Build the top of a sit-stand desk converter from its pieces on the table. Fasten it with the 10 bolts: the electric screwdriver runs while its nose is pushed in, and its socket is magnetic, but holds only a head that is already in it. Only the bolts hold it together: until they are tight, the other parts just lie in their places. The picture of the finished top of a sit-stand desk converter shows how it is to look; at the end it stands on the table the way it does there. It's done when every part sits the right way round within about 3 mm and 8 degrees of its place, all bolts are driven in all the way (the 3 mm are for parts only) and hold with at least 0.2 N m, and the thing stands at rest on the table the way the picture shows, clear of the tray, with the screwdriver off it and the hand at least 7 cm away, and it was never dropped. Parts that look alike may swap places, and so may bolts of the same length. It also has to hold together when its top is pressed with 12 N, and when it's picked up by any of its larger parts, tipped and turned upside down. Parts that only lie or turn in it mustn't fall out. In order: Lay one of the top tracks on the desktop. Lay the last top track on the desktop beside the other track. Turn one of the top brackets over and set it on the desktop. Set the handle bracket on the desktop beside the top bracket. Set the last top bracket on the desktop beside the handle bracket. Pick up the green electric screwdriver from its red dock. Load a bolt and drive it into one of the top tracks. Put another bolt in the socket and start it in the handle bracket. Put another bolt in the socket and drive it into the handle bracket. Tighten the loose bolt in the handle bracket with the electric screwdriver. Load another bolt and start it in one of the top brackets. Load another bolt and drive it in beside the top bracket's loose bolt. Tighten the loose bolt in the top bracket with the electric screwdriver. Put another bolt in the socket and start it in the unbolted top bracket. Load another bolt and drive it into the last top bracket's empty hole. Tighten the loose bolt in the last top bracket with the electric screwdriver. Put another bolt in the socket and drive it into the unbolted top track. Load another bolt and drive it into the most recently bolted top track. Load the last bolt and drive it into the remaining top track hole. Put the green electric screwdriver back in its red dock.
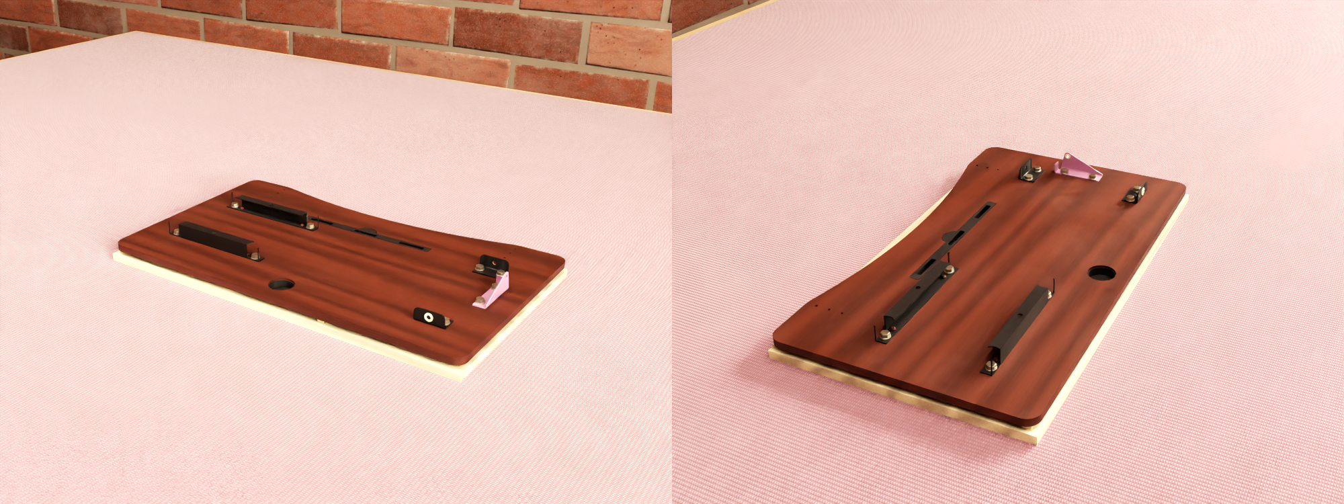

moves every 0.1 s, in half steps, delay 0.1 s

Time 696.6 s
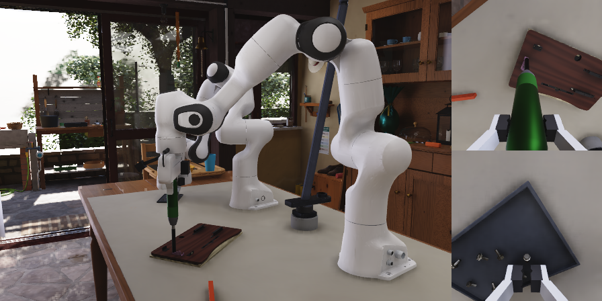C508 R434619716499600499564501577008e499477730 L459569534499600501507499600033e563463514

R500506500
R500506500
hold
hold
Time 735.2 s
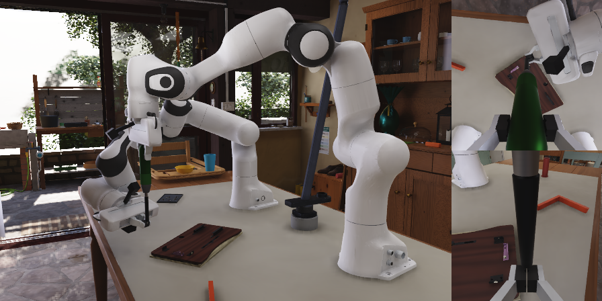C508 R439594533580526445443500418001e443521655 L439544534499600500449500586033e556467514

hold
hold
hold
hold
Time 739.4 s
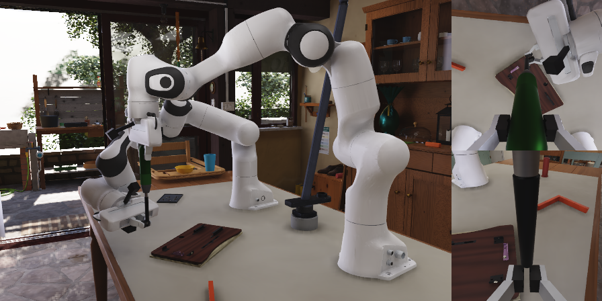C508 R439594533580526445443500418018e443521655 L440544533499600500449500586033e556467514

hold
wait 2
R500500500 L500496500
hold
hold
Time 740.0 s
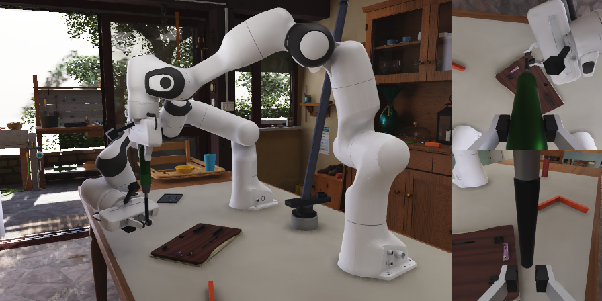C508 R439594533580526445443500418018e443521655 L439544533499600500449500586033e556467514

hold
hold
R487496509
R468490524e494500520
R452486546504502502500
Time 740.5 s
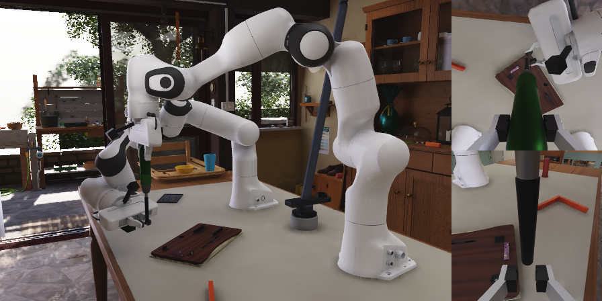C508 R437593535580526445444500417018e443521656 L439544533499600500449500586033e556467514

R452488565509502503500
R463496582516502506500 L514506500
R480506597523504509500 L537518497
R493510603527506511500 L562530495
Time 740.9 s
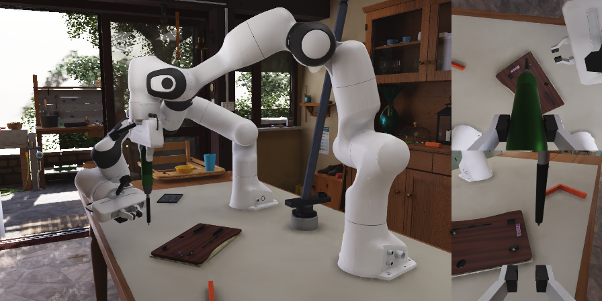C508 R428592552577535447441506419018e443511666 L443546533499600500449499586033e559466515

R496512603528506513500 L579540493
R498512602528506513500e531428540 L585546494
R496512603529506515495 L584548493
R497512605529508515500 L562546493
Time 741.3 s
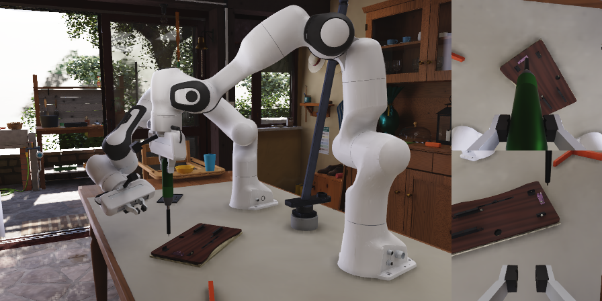C508 R427595575570553451435516425015e449495675 L460556532498600500449499586033e571460517

R499512604528508513500 L531544496
R499512604528510513500e548440521 L509532499
R499512604527510516500 L501514502
R497512605527510516500
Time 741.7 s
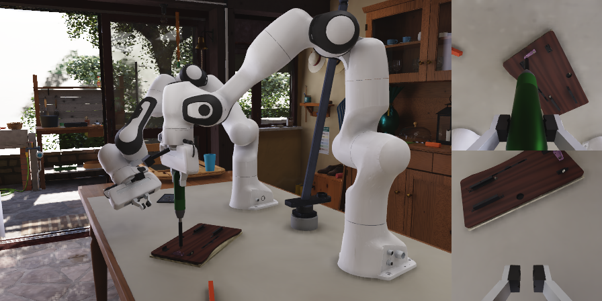C508 R427597597560568458428523435013e460482680 L464563532499600500449500586033e571460517

R498512602526510514500 L500496500
R497512600526512514500
R497512600525512517500
R498512602525512517500
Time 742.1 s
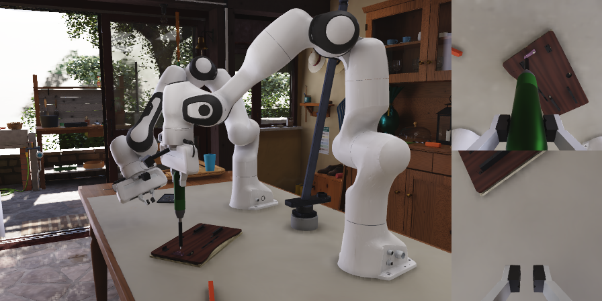C508 R426600619548581466419525447013e470472680 L464563532499600500449500586033e571460518

R498512602524514518500
R498510602524514518500
R498510602523514516500
R495512601521514517500
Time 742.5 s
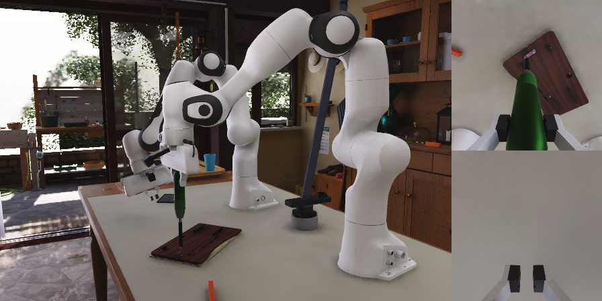C508 R425602641534591476411523460013e480466680 L464563531499600500449500586033e571460518

R495512601522516519500
R495512601522516519500
R496512603520516520500
R496512603520516520500e515494519
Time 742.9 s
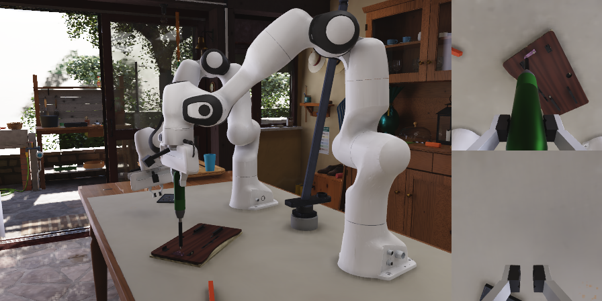C508 R424605663519597486405515474013e485464682 L464563532499600500449500586033e571460518

R496510603520516520500
R496512603519516521500
R497512605517516522500
R498518599516516521500
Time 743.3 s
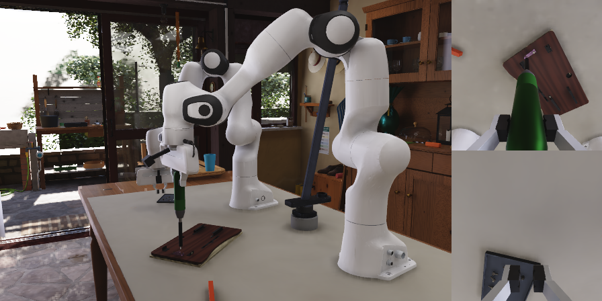C508 R424607685502600498401502487013e486463686 L464563531499600500449500586033e571460518

R497528590513516520500
R498538566510512515500
R498544533
R497536509
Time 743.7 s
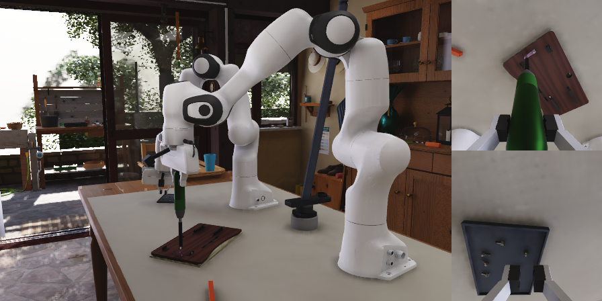C508 R423613699492600504400493496013e480467690 L465563531499600500449500586033e571460518

hold
hold
R500500500
hold
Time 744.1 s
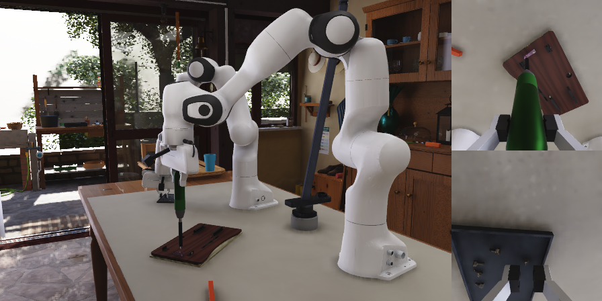C508 R423617699492600505400492496013e475470690 L464563532499600500449500586033e571460518

hold
hold
hold
hold
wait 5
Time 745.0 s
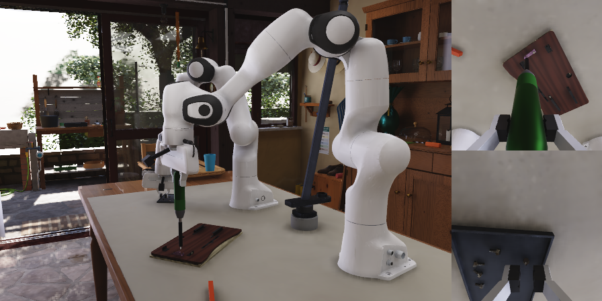C508 R423617699492600505400492495013e475470690 L464563531499600500449500586033e571460518

hold
hold
hold
hold
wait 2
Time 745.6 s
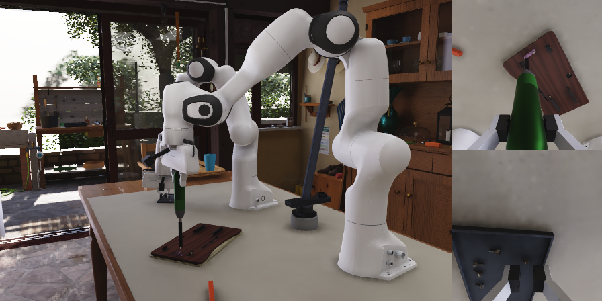C508 R423617699492600505400492495013e475470690 L464563531499600500449500586033e571460518

hold
hold
hold
hold
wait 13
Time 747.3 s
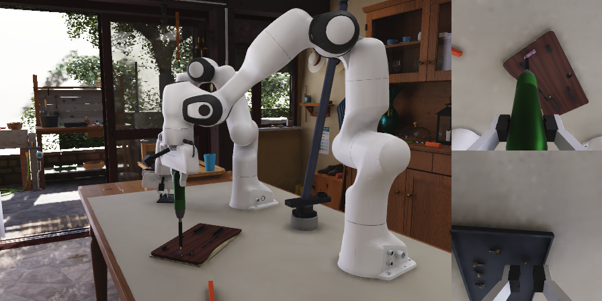C508 R423617699492600505400492495013e475470690 L464563531499600500449500586033e571460518

hold
hold
hold
hold
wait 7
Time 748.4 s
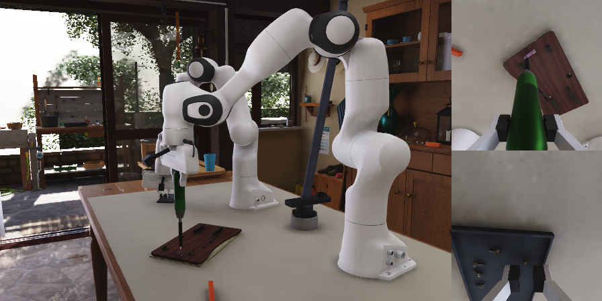C508 R423617699492600505400492495013e475470690 L464563531499600500449500586033e571460518

hold
hold
hold
hold
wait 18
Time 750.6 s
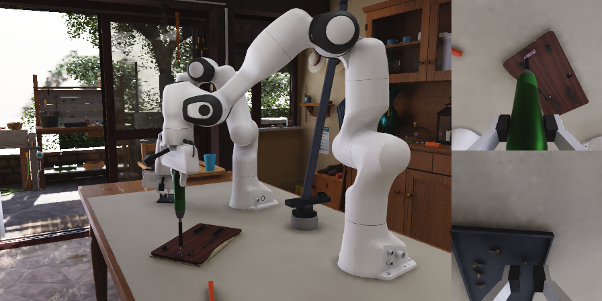C508 R423617699492600505400492495013e475470690 L464563531499600500449500586033e571460518

hold
hold
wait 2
L500500500
L500502500
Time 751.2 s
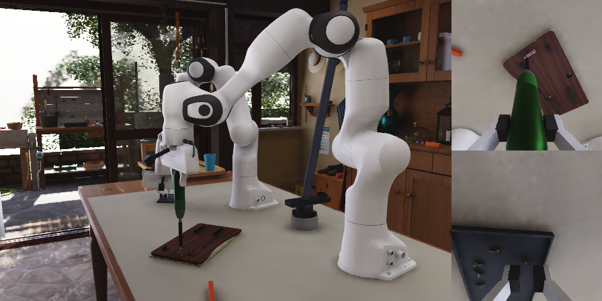C508 R423617700492600505400492496013e475470690 L464563531499600500449500586033e571460518

L501506502
L501506502
L501508502
L500508500
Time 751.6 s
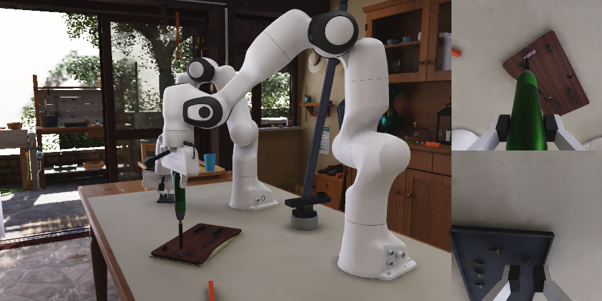C508 R423617700492600505400492496013e475470690 L465565532499600500449500586033e571460517

L500506500
L500502500
hold
hold
hold
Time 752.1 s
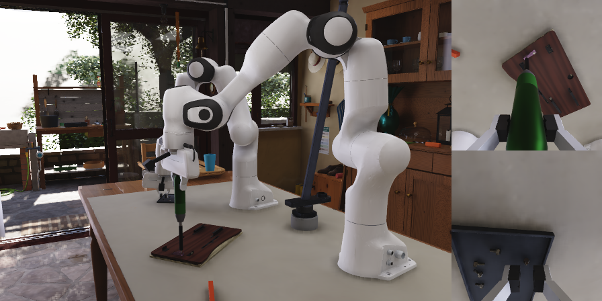C508 R423617700492600505400492496013e475470690 L465566532499600500449500586033e570461517

hold
hold
hold
hold
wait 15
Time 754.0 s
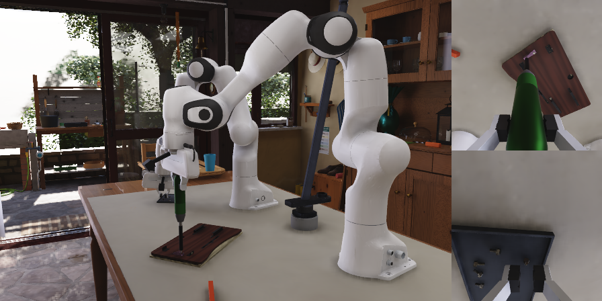C508 R423617700492600505400492496013e475470690 L465566532499600500449500586033e570461517

hold
hold
hold
hold
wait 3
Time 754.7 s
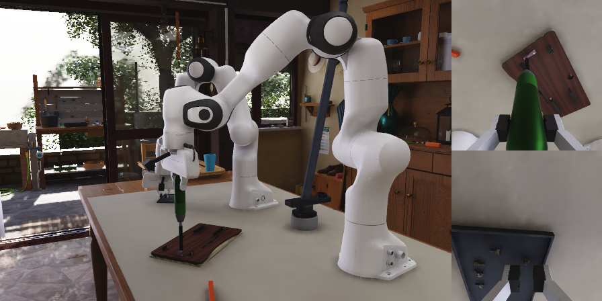C508 R423617700492600505400492496013e475470690 L465566532499600500449500586033e570461517

hold
hold
hold
hold
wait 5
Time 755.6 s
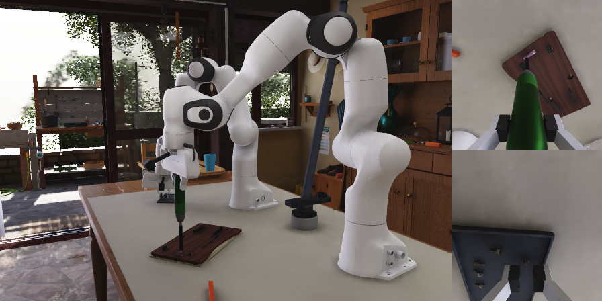C508 R423617700492600505400492496013e475470690 L465566532499600500449500586033e570461517

hold
hold
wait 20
L500500500
L498502501
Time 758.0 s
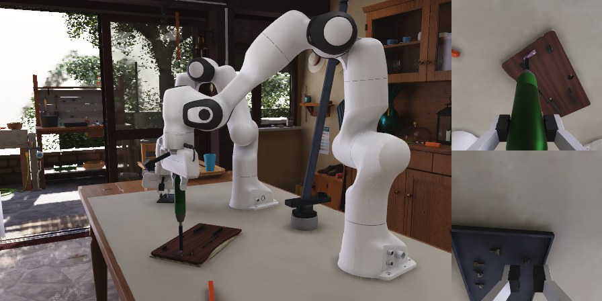C508 R423617700492600505400492496013e475470690 L465566532499600500449500586033e570461517

L498506504497500499500
hold
hold
hold
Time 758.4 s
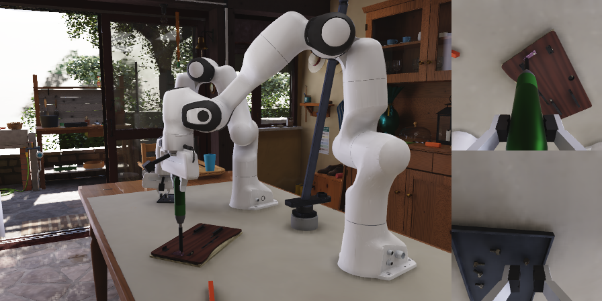C508 R423617700492600505400492496013e475470690 L464567532499600499449501586033e569461517

hold
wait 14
L500502500
L500504500
L500506500
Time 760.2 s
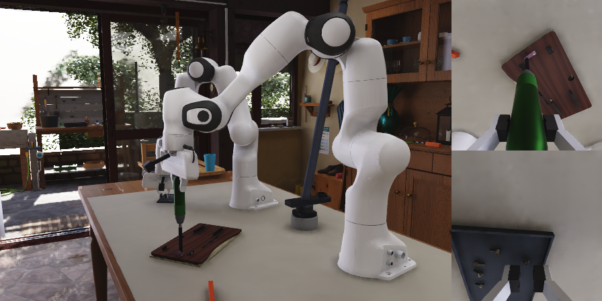C508 R423617700492600505400492496013e475470690 L464568532499600499449501586033e569461517

L500506500
hold
L500500500
hold
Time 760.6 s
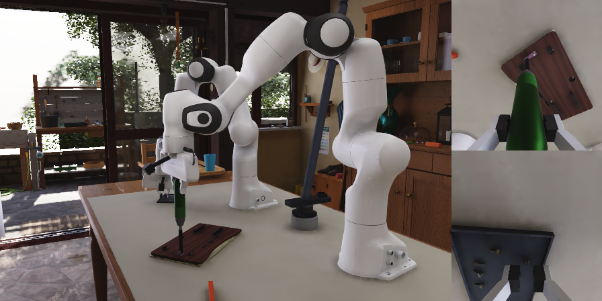C508 R423617700492600505400492496013e475470690 L464569532499600499449501586033e568461517

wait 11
L500502500
L500506500
L500508500
hold
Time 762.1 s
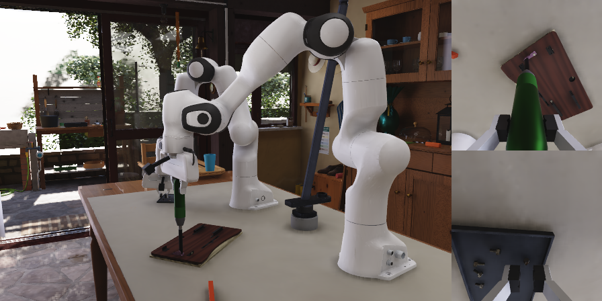C508 R423617700492600505400492496013e475470690 L464569532499600499449501586033e568461517

L502508499
L502510499
hold
hold
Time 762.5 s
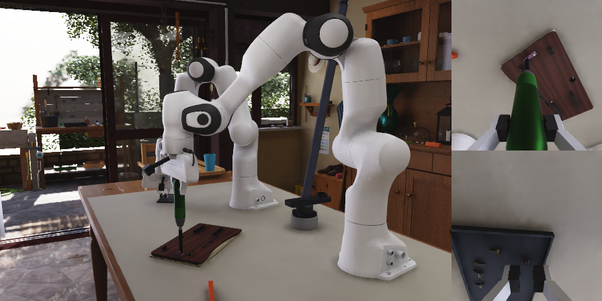C508 R423617700492600505400492496013e475470690 L464570532499600499449501586033e567462517

L500510500
hold
hold
hold
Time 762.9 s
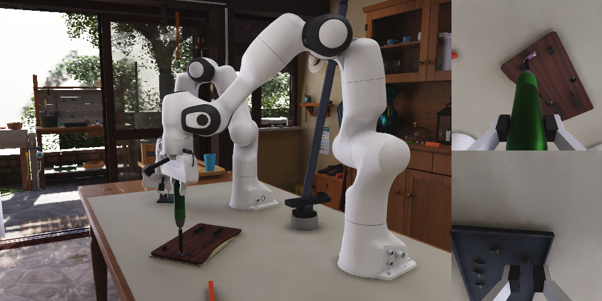C508 R423617700492600505400492496013e475470690 L464570532500600499449501586033e567462517

L503510501
hold
hold
L502510499
